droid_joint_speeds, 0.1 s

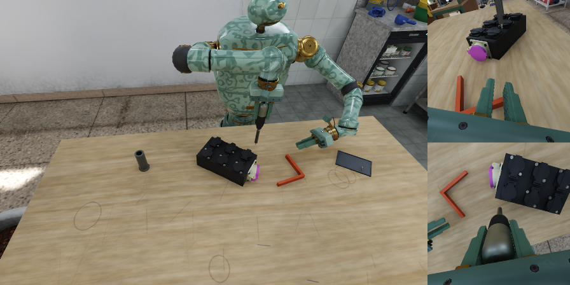R joints 125 23 -92 100 -111 113 49, 488 -67 270, 8 -1 -100, -16 -99 0, 34. L joints 53 53 -53 99 140 -62 98, 505 132 94, 5 -92 -40, -91 12 -40, 16. Torso joints 227. Base. Camera 1116 -327 797, -69 8 -72, 12 99 1

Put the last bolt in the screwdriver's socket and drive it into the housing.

[0.01, 0.39, -0.08, 0.21, -0.03, -0.02, -0.18, 0.78, 0.33, 0.12, 0.03, -0.26, -0.27, -0.75, -0.57, 0.89, 0.000, 0.000, 0.000, 0.00]
